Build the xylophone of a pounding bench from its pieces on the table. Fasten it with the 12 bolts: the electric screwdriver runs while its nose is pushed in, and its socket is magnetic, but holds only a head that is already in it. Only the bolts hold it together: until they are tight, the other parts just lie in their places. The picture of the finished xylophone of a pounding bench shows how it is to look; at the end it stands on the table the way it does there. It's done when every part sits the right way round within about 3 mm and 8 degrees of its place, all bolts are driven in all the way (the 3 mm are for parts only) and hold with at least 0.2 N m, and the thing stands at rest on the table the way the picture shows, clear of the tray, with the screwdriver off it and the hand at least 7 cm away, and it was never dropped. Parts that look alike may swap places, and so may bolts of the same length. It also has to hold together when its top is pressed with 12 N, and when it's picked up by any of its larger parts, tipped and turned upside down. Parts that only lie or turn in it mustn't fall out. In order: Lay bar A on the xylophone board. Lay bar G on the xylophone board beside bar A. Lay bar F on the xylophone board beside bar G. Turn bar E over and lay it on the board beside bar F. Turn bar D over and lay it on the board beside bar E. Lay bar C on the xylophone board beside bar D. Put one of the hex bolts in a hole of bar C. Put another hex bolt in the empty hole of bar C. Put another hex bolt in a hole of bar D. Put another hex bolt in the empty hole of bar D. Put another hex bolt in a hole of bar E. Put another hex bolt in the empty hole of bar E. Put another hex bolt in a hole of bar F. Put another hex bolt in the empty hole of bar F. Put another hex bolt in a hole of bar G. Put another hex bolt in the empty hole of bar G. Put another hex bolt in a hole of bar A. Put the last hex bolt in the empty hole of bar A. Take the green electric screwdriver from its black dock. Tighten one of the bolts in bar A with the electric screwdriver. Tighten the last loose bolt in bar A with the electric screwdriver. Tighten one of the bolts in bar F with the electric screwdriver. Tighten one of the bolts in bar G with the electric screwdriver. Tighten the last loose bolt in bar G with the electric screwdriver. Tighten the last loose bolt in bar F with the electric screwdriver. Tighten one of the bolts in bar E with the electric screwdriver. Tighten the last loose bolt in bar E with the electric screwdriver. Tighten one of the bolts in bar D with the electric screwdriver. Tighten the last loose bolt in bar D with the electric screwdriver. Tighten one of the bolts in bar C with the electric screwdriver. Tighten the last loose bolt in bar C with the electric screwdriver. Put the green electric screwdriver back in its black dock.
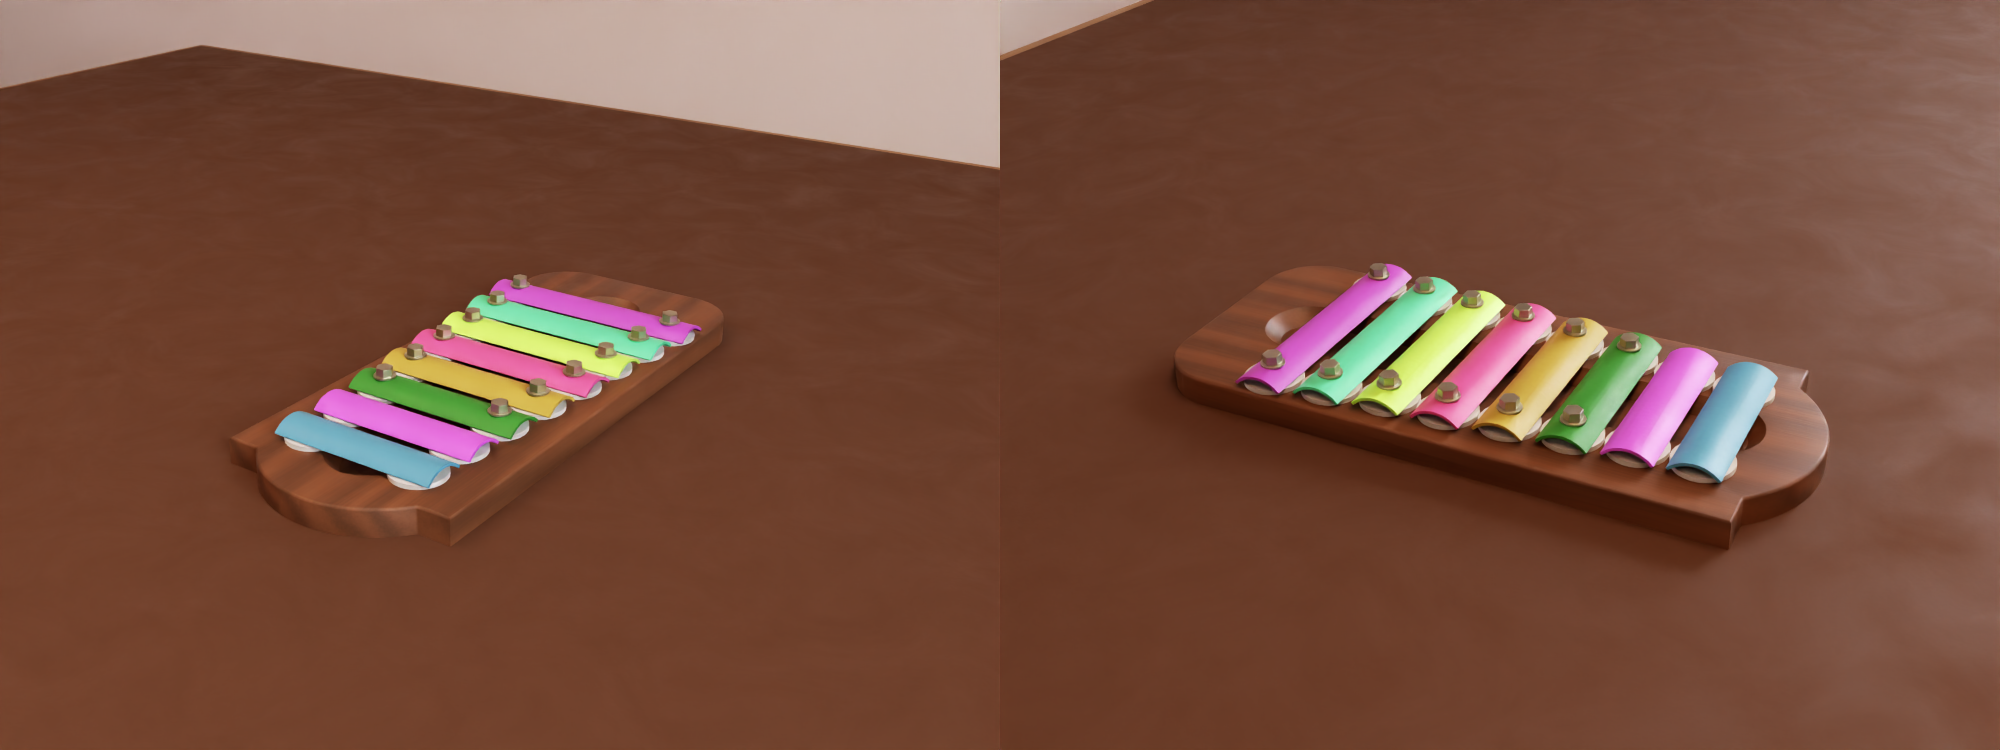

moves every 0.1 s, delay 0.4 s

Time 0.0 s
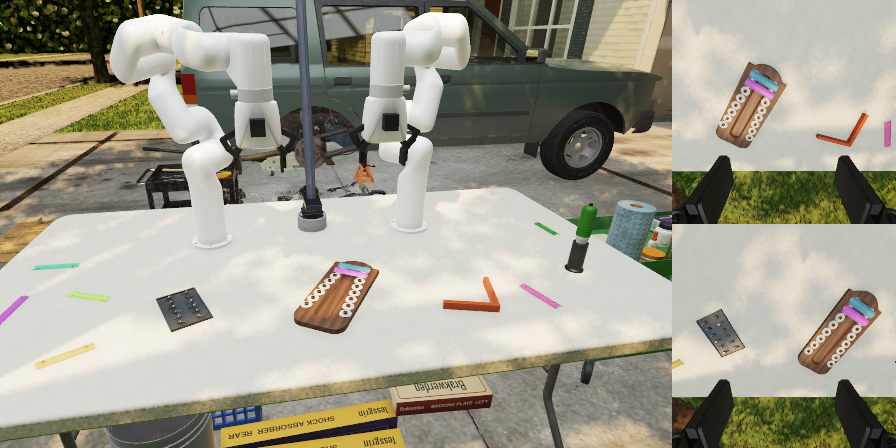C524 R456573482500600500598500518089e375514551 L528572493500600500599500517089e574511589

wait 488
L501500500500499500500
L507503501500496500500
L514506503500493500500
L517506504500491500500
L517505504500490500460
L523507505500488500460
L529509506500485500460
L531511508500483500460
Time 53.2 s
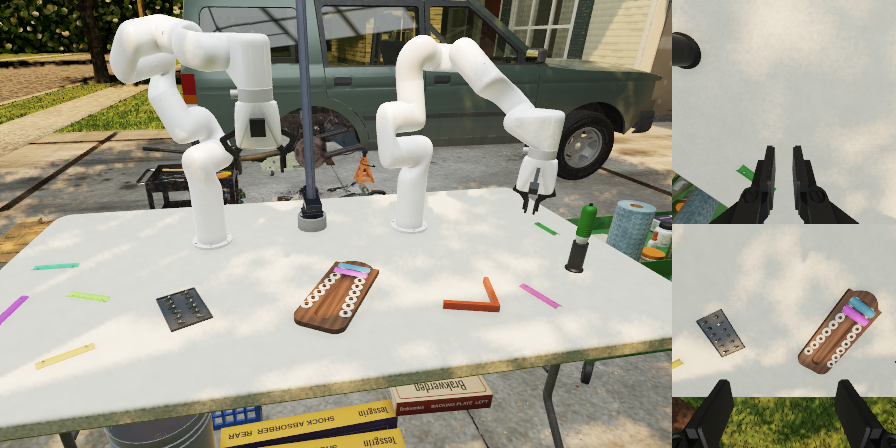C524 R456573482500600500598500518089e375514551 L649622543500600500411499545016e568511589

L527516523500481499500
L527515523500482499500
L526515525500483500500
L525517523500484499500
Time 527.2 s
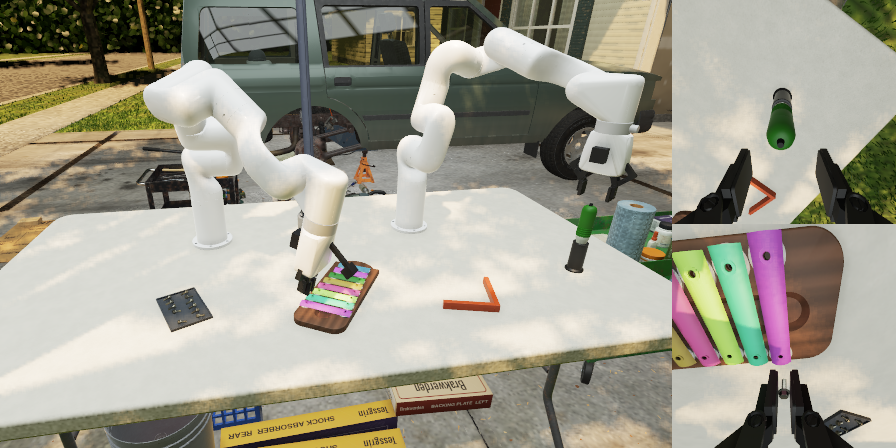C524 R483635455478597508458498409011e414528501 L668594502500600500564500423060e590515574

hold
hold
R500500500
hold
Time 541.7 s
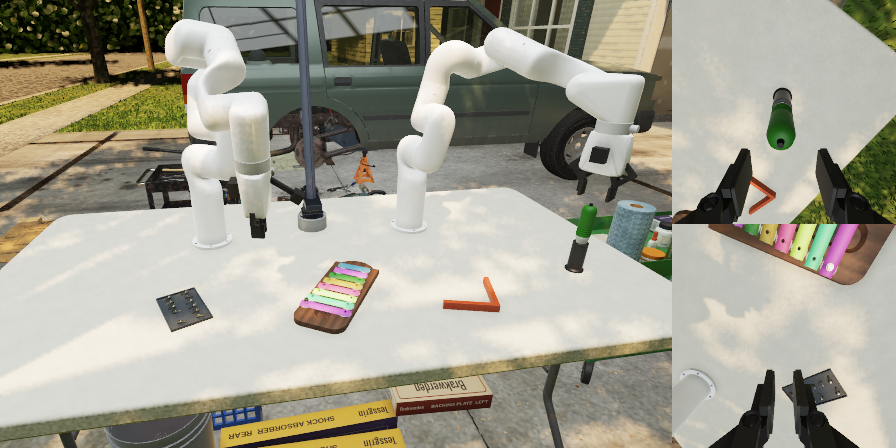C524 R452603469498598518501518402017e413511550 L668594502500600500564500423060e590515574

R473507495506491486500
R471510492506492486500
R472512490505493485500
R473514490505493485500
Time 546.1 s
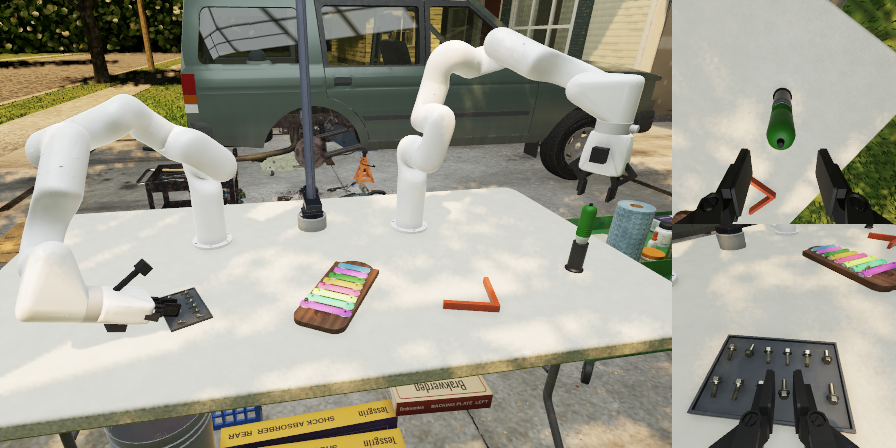C524 R403645451569546557564500423017e365547494 L668594502500600500564500423060e590515574

hold
hold
hold
hold
hold
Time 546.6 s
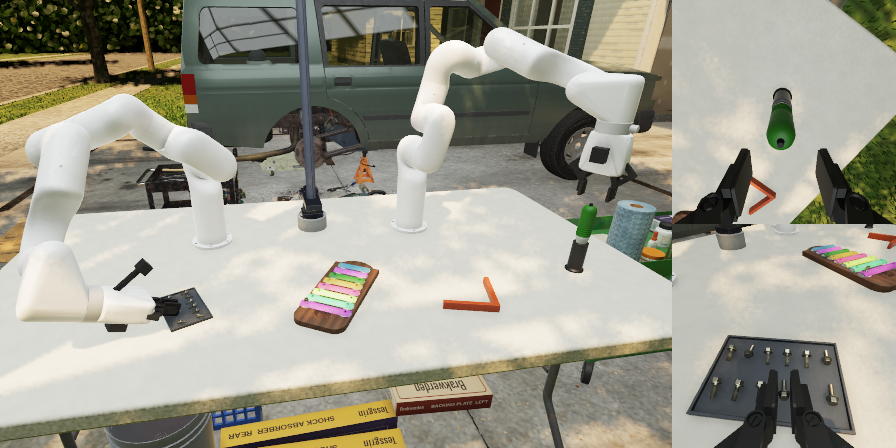C524 R404645450569546556564500423011e365546494 L668594502500600500564500423060e590515574

hold
hold
hold
hold
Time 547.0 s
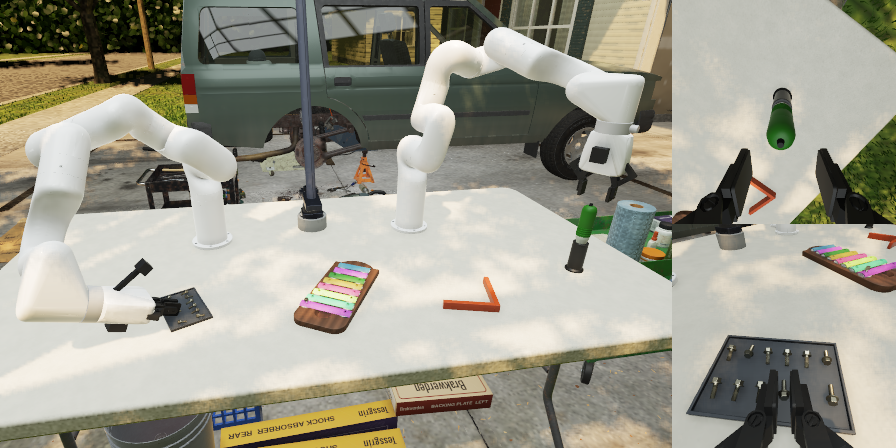C524 R403645450569546556564500423011e365546494 L668594502500600500564500423060e590515574

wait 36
R499495500
R500488500
R506481499499501503500
R515479500500502507500
R526482500500503511500
R534489502501504515500
R540493500500505517500
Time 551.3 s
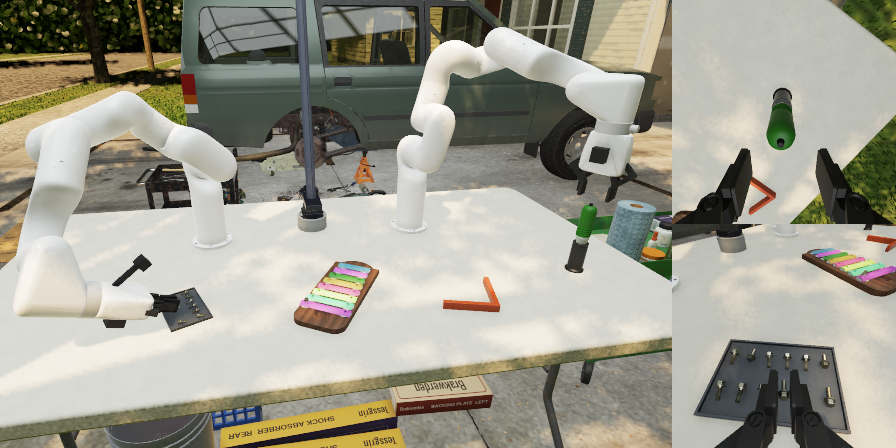C524 R404642450569546556563500423011e366545495 L668594502500600500564500423060e590515574

R540495496499506517500
R539497497499507517500
R539497498499507517500
R539498498498507517500
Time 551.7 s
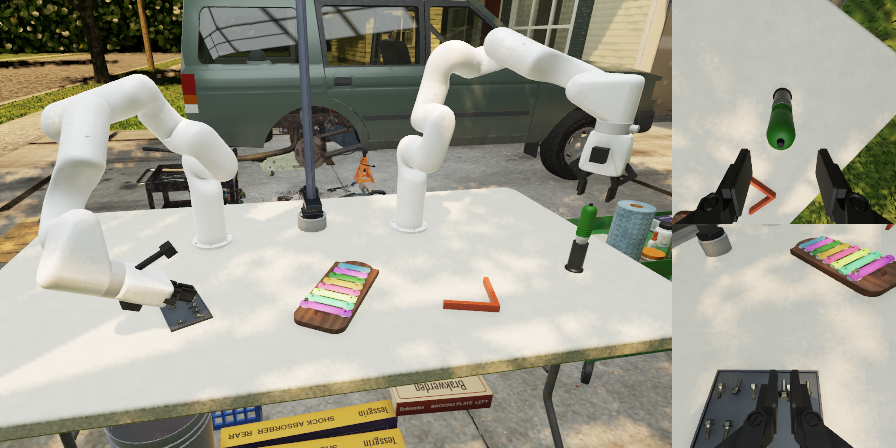C524 R416635450562558553558512420011e374534499 L668594502500600500564500423060e590515574

R539500499498507516500
R539500499497507516500
R541500499497508516500
R540498499497508516500
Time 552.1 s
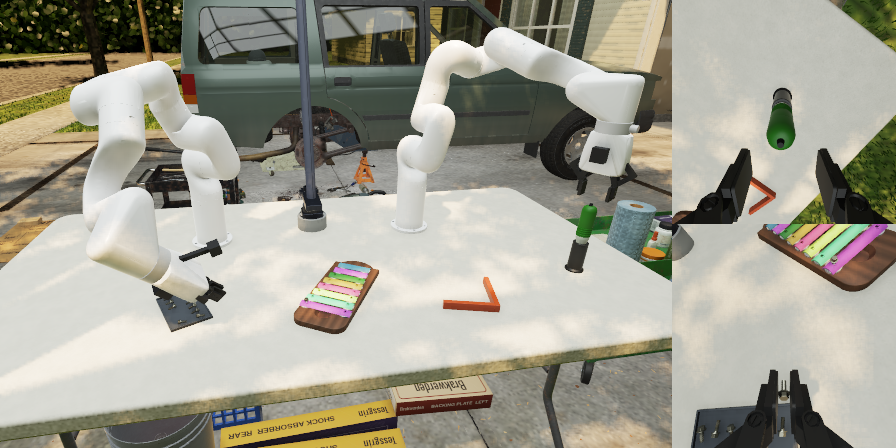C524 R433634449550573547545525414011e386526504 L668594502500600500564500423060e590515574

R536498499497509515500
R537497497495509515500
R536499498495508515500
R539499499495509515500
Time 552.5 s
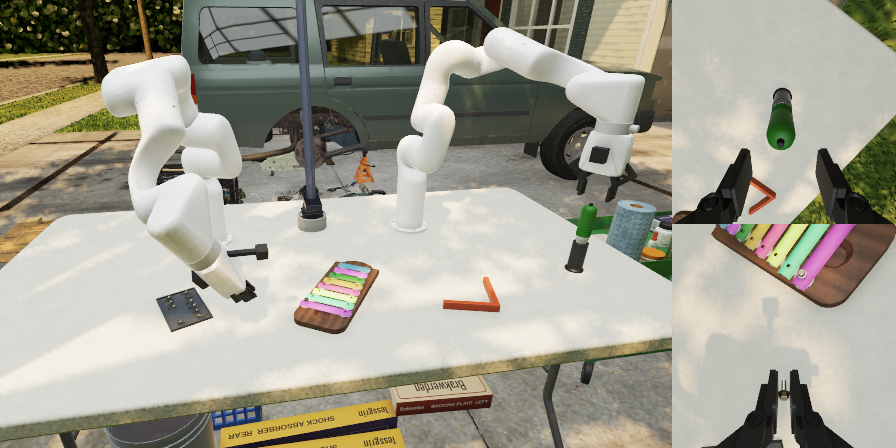C524 R451634448535584540528532409011e396523506 L668594502500600500564500423060e590515574

R538501501495509514500
R539502499494509514500
R538502496494510514500
R538502498494510514500
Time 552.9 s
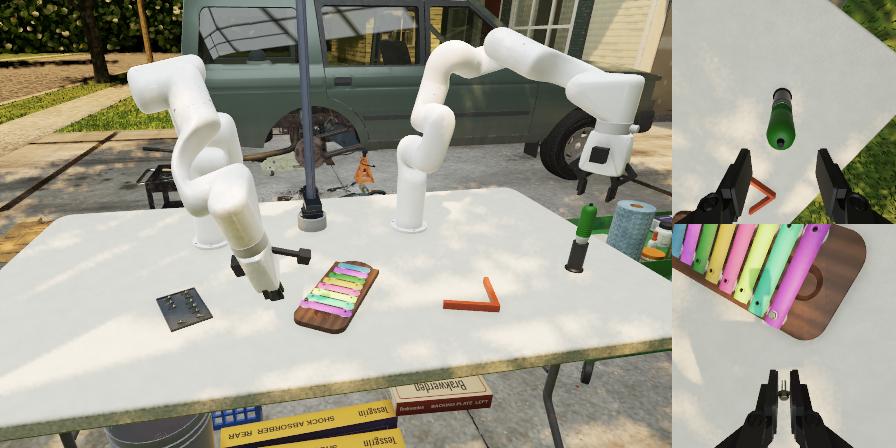C524 R468633447520593531507530405011e406522507 L668594502500600500564500423060e590515574

R538502500493510514500
R539503500492510513500
R538505498492509513500
R534506497493508512500
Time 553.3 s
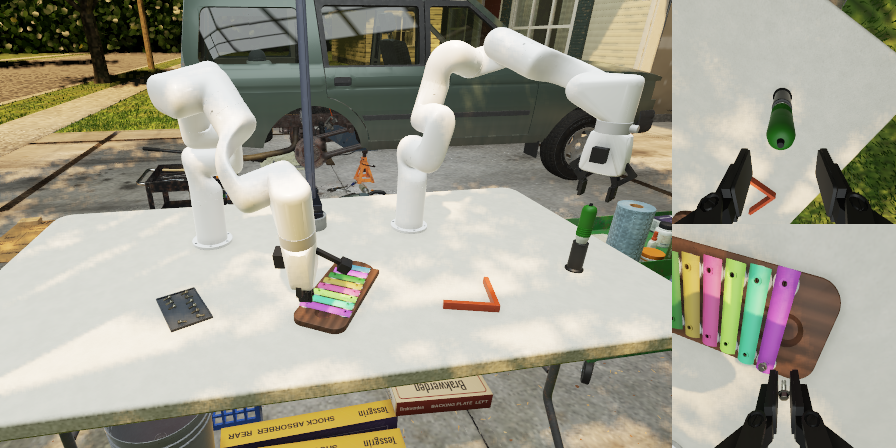C524 R484634446503597522487522403011e417526504 L668594502500600500564500423060e590515574

R528507498494507510500
R518508498495505506500
R508508501497502503500
R502505500
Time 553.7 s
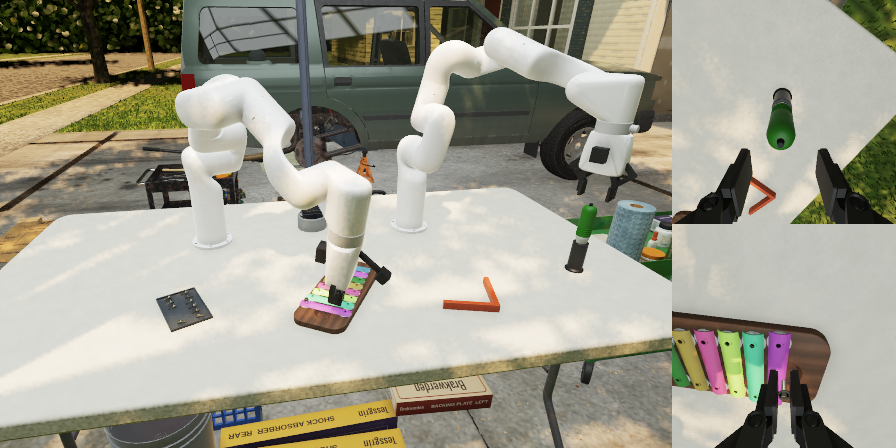C524 R501635446486598513470508405011e431534502 L668594502500600500564500423060e590515574

L500500500
hold
hold
hold
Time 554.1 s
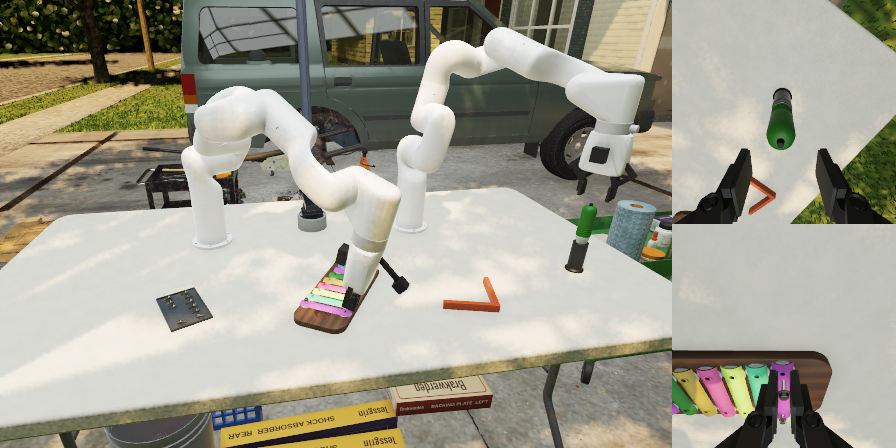C524 R508638445479597508464499407011e441542502 L668594502500600500564500423060e590515574

R500500500
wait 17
R499502500500500499500
R499503501
R499504501500501499500
R499503501
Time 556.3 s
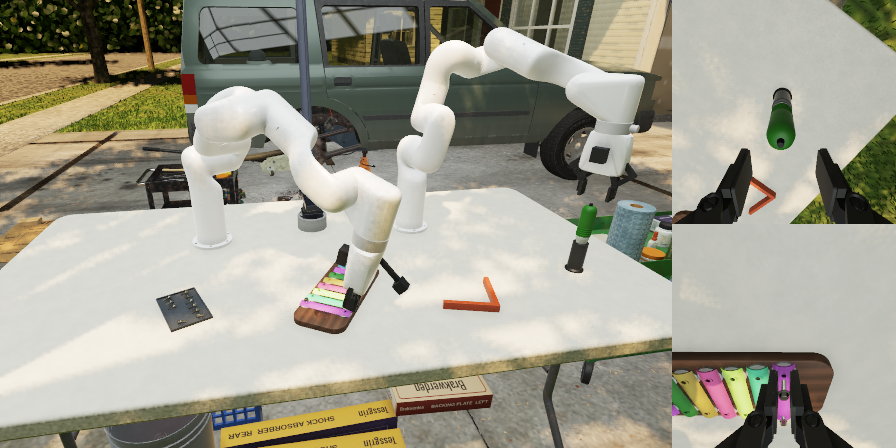C524 R508639445479597508464500407011e441542502 L668594502500600500564500423060e590515574

hold
R500500499
R502501500
hold
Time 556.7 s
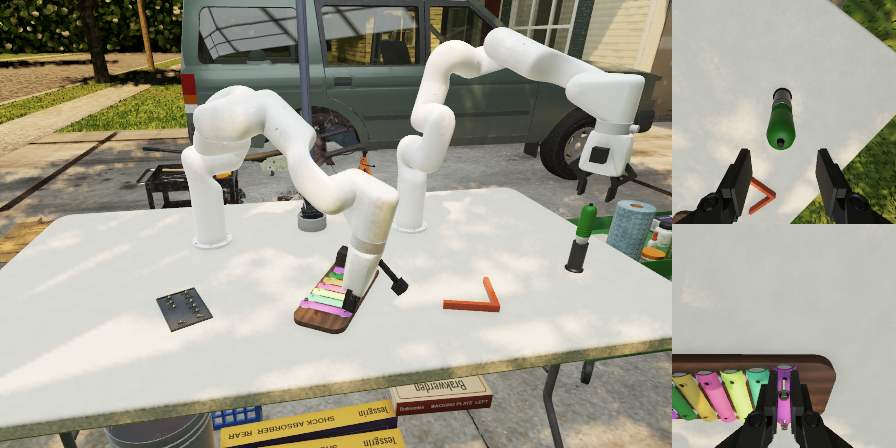C524 R508640446480598508463500407011e440542502 L668594502500600500564500423060e590515574

hold
R499500501
R499500500
hold
